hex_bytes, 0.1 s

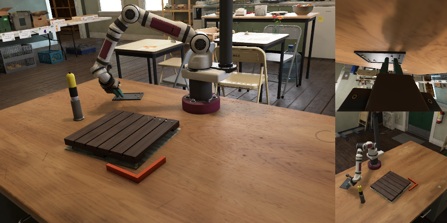R -276 481 1413, 19 71 68, -96 0 26, 13. Camera 506, -3 38 92, 100 7 0

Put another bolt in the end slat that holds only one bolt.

80C7FE80E7FA805810D67
